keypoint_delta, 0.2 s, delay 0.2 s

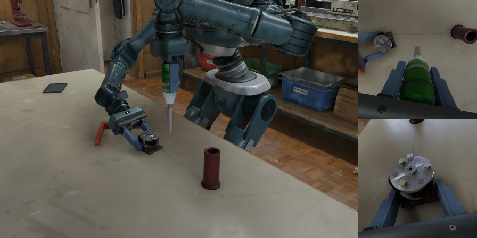R -95 484 946, 64 50 -58, -68 0 -74, 55. L -21 271 844, 1 100 2, 36 1 -93, 37. Base. Camera 499, 0 40 92, 100 0 0

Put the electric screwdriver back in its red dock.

R500500500494500493506500507 L571488433497499508504500489
